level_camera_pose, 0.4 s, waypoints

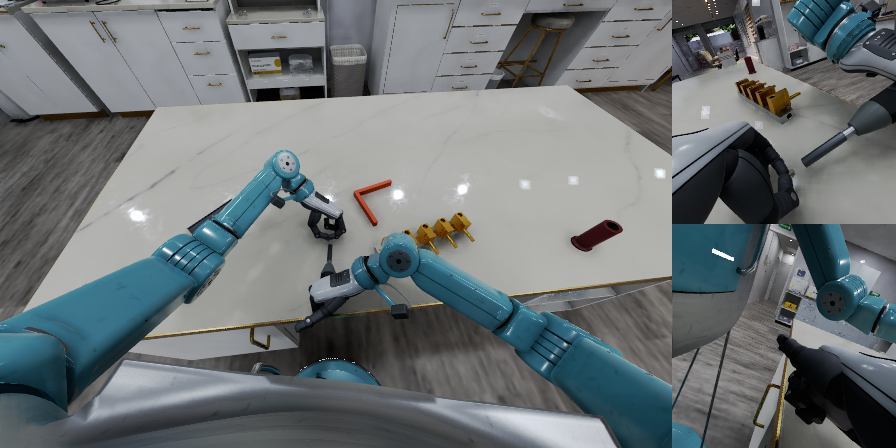R -31 512 107, -22 91 -37, -98 -21 7, 0, tips 65 96 79, 22 32 67, 5 29 65. L -21 524 310, 1 89 -45, -100 -2 -5, 0, tips 18 -41 105, 19 -53 107, 6 -45 63. Base. Camera 533, 0 82 57, 100 0 0
R492628277478591463402479507000t500500500i500500500m500500500 L495631328501589455400498495000t500500500i500500500m500500500 B500500500

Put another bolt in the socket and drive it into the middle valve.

R492628277478591464402479507000t499500500i500504493m500506492 L497635327499589455400499501000t502490495i503511491m499500501
